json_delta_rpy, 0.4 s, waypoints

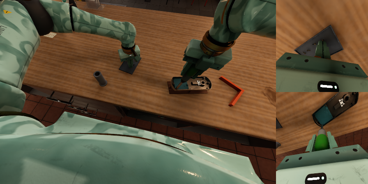R 428 -135 179, -1 0 -100, -14 -99 0, 35. L 549 150 15, 0 0 -100, -52 85 0, 2. Base. Camera 172 13 481, 40 9 -91, 23 -97 0

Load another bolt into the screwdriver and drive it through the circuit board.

{"right": {"position": {"x": 0.0, "y": 0.0, "z": -2.0}, "rotation": {"roll": 0.0, "pitch": -0.2, "yaw": -0.6}, "grip": 0.23}, "left": {"position": {"x": 1.1, "y": -4.9, "z": 20.0}, "rotation": {"roll": 0.0, "pitch": -0.1, "yaw": 0.0}, "grip": 0.00}, "base": {"forward": 0.0, "left": -0.2, "turn_left": 0.0}}
